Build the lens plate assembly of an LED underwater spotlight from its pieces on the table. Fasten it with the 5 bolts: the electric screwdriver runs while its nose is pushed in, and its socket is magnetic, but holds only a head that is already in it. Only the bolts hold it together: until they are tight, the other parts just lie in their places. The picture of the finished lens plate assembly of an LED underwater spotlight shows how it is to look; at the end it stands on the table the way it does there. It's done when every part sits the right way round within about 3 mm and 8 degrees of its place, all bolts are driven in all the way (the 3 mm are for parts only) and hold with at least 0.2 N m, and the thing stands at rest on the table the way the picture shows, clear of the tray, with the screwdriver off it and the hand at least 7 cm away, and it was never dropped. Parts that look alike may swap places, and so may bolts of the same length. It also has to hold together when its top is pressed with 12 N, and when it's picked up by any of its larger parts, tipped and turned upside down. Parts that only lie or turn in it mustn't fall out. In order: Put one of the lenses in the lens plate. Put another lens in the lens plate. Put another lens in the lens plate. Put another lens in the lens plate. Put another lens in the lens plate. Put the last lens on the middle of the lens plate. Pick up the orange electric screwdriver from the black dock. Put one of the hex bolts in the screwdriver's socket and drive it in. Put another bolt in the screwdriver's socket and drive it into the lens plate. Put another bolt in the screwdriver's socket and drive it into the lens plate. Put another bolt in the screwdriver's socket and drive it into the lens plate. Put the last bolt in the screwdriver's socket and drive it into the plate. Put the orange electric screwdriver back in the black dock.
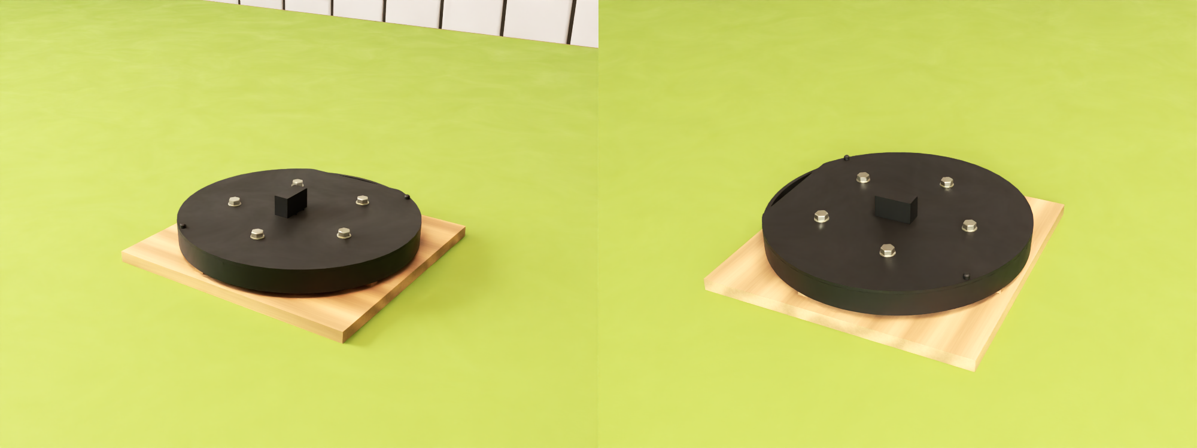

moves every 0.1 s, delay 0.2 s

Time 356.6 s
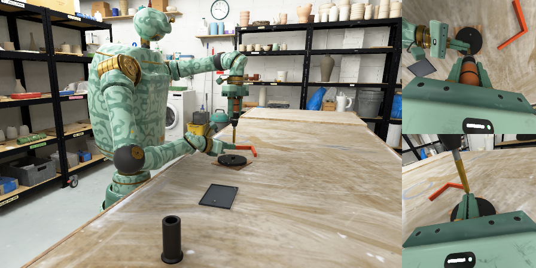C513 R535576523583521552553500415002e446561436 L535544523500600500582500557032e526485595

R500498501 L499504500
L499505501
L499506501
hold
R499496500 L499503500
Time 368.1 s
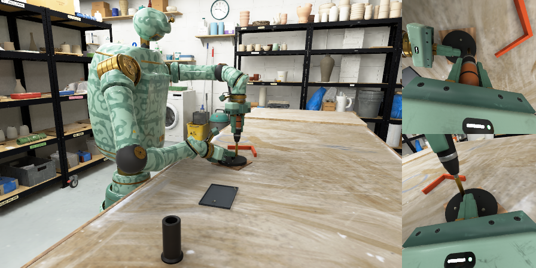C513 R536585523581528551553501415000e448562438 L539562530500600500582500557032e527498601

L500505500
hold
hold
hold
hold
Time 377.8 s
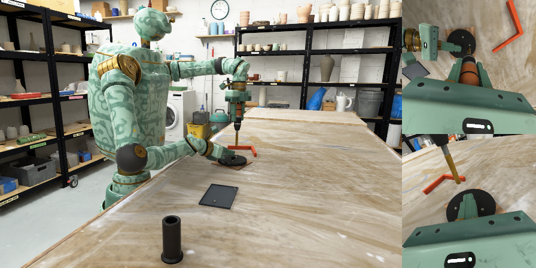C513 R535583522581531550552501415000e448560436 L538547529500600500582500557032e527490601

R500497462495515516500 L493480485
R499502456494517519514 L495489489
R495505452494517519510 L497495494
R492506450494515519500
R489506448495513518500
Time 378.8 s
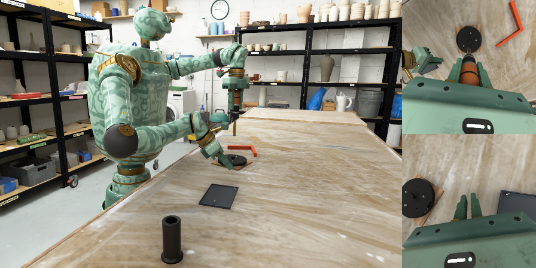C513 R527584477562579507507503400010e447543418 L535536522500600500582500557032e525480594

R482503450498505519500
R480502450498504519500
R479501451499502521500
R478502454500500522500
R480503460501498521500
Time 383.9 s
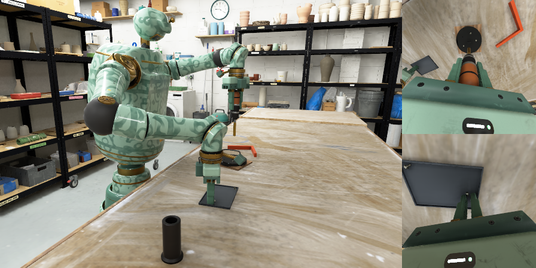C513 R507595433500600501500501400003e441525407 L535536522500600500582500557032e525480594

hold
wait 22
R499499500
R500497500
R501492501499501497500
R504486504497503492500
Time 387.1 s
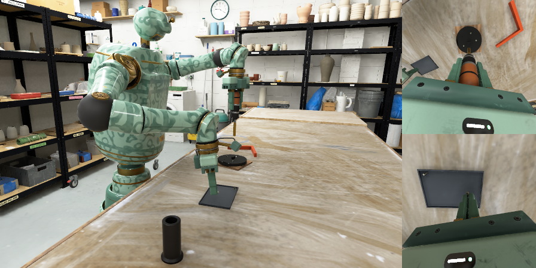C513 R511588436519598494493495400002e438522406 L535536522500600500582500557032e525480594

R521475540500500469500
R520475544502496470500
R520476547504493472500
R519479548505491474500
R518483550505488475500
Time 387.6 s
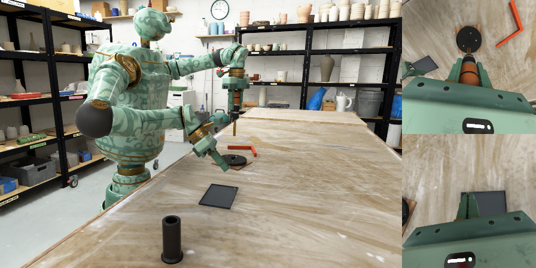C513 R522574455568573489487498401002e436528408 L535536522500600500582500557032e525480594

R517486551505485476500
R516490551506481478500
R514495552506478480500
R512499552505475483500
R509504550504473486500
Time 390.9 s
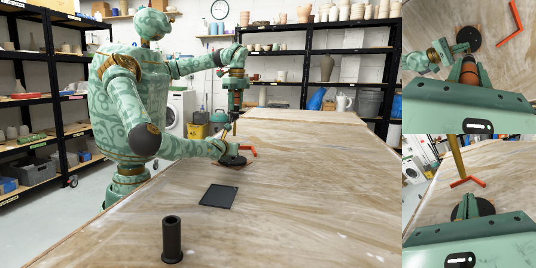C513 R535576523545521587589501454002e461544426 L535536522500600500582500557032e525480594

L499513502
L499513502
L499508501
L499503500
hold
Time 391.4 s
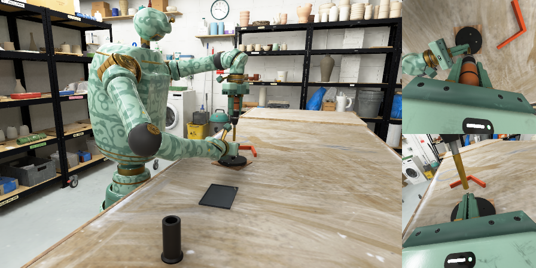C513 R535576523545521587589501454002e461544426 L535542523500600500582500557032e526484595

R499499501
L499499500
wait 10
L499501501
L499503501
L499504500
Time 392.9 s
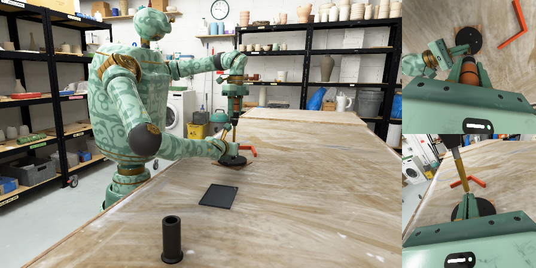C513 R535576523545521587589501454002e461544426 L535543522500600500582500557032e526484595

L499504500
L499504500
L499504500
L499505500
L499505500
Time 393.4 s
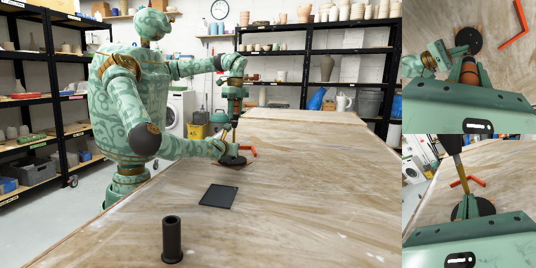C513 R535577523545521587589501454002e461544426 L534545523500600500582500557032e526486595

hold
hold
hold
hold
L499501500
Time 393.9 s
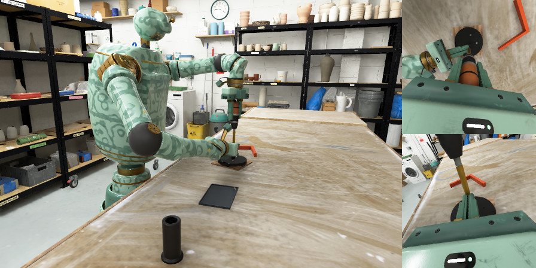C513 R535577523545522586589501453002e461544426 L535546523500600501582500557032e526486594

L499499500
L499497500
L499498500
L499499500
hold
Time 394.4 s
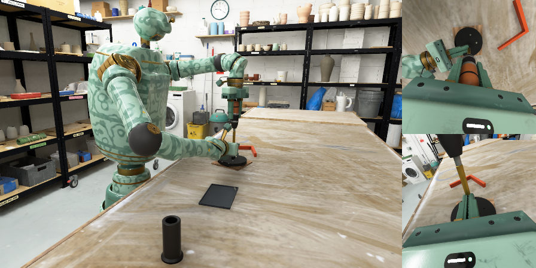C513 R535576523545521587589501454002e461544426 L535545523500600501582500557032e526486595

hold
hold
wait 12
R500499500500500500515
R500499500500500500507
hold
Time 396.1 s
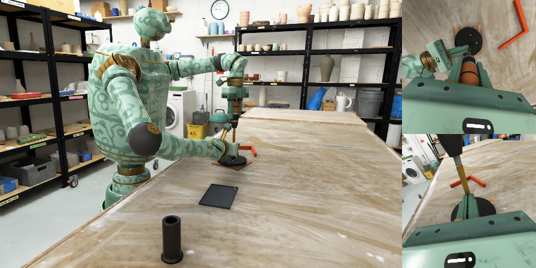C513 R535576523545521587589501454001e461544426 L535545523500600500582500557032e526486595

hold
R499500500
R499501500500500500497
R499503501500500500507
R499508501 L499497500
R500512501498500501500 L498495499
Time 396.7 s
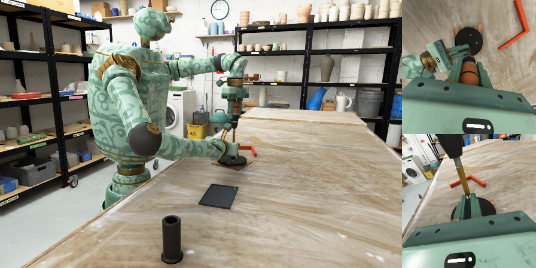C513 R535576523545521587589501454009e461544426 L534546523500600500582500557032e526486595

R501513501496500501500 L495495499
R501513501495500502494 L490497498
R500512502495500503500 L484499497
R500508501 L482501496
R500506500 L483504496
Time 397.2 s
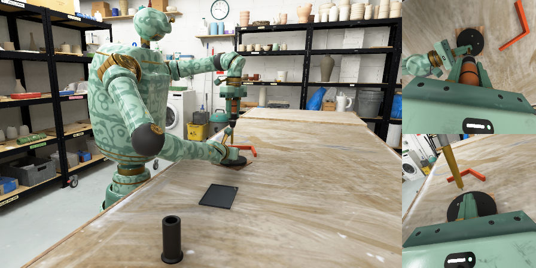C513 R535583524544527586589501454000e463545427 L532544522500600500582500557032e526485594

R499505500499500500500 L487508497
L493513498
R499503500 L497513500
L499509500
L499505500
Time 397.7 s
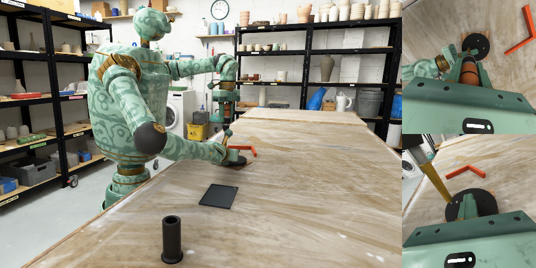C513 R535585524544529585589501454000e465544428 L525549520500600500582500557032e526486593

hold
hold
hold
hold
hold
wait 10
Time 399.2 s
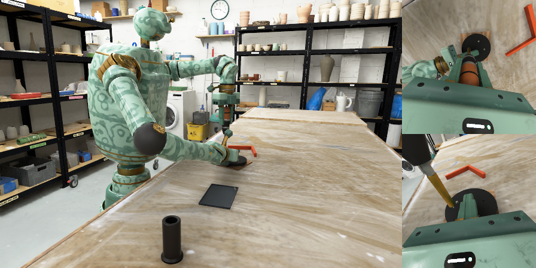C513 R535585524544528585589500454000e464544428 L525551520500600500582500557032e526488593

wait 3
L499503501
L499508501e501509500
L499513501
L499515500
L499512500
L500508500
L501504501
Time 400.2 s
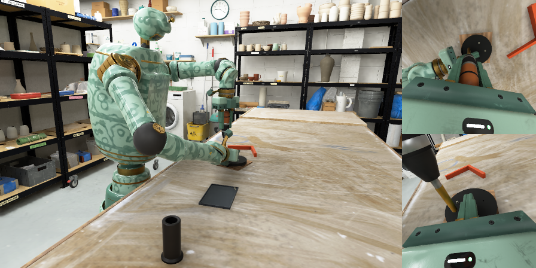C513 R535585524544528585589500454000e464544428 L525557521500600500582500557032e527492593

L501502501
L500501501
hold
L498500501
L498499500
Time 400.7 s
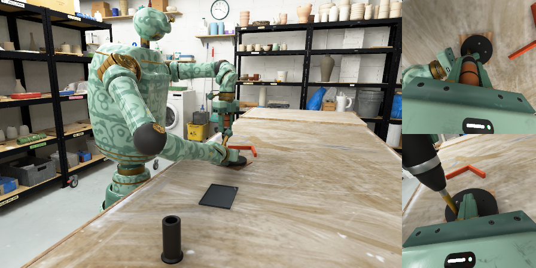C513 R535585524544528585589500454000e464544428 L525560521500600500582500557032e527494593

L498499499
L499500498
L500500499
L501500500
hold
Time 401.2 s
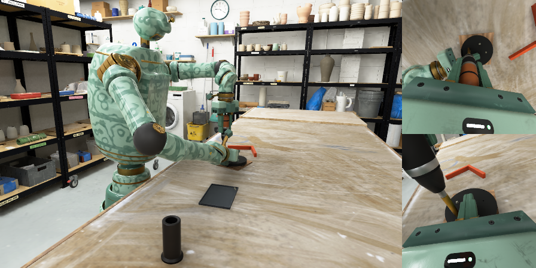C513 R535585524544528585589500454000e464544428 L525560520501600500582499557032e527494592

L500499501
hold
L499499501
hold
L499499500
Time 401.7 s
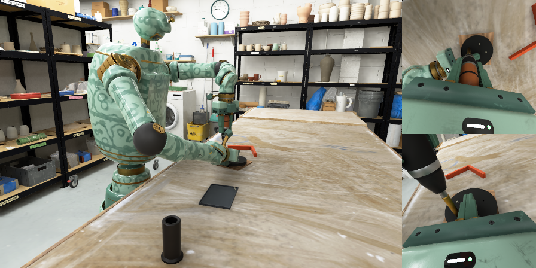C513 R535585524544528585589500454000e464544428 L525560521500600500582500557032e527495593

hold
L500500500
hold
L500499500
hold
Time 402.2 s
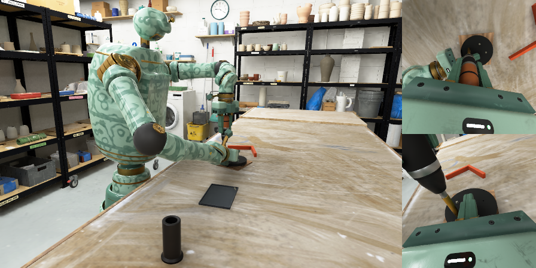C513 R535585524544528585589500454000e464544428 L525560521500600500582500557032e527495593

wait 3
L500500500
L499501500
L499503500
L499504500
L500505500
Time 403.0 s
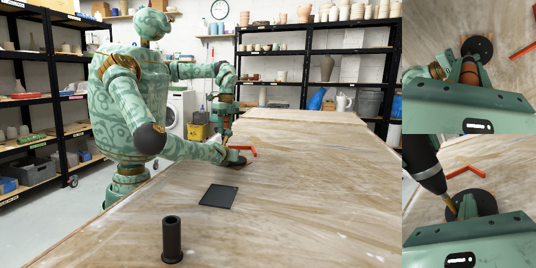C513 R535585524544528585589500454000e464544428 L525561521500600500582500557032e527495593

L500505500
hold
hold
L500504501
hold
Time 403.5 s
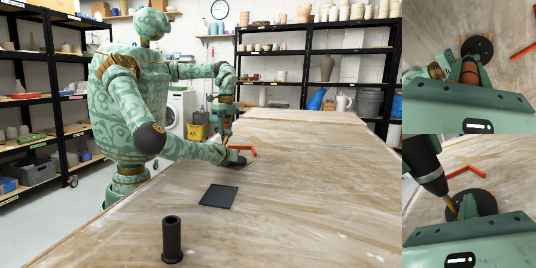C513 R535585524544528585589500454000e464544428 L525562521500600500582500557032e527496592

L499504500
L499504500
hold
hold
L500504501
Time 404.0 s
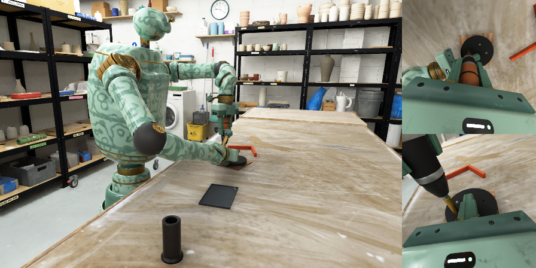C513 R535585524544528585589500454000e464544428 L525562521501600500582499557032e527496592

hold
L500504500
hold
L500505500
hold
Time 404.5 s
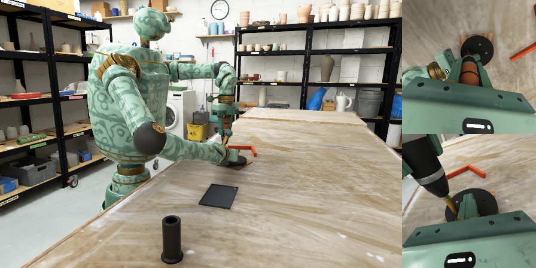C513 R535585524544528585589500454000e464544428 L525562521500600500582500557032e527496592

hold
hold
hold
hold
hold
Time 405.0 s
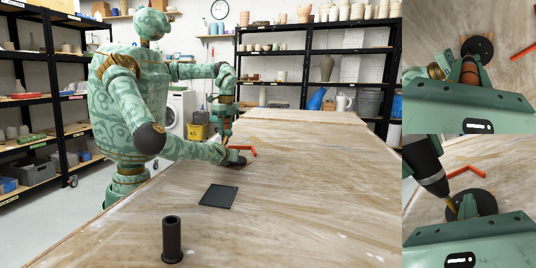C513 R535585524544528585589500454000e464544428 L525562521500600500582500557032e527496592

hold
hold
hold
hold
hold
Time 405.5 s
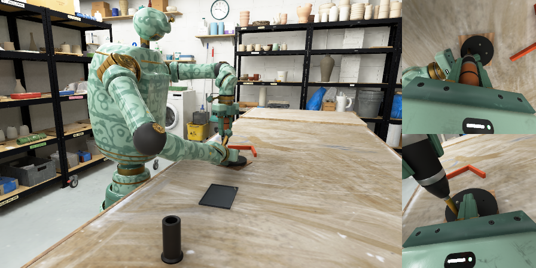C513 R535585524544528585589500454000e464544428 L525562521500600500582500557032e527496592

hold
hold
hold
hold
hold
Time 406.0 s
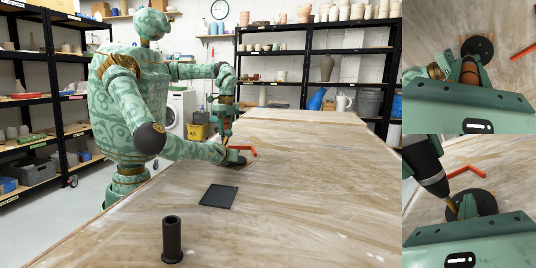C513 R535585524544528585589500454000e464544428 L525563521500600500582500557032e527496592

hold
hold
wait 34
L499502501
L499499501
L500496500
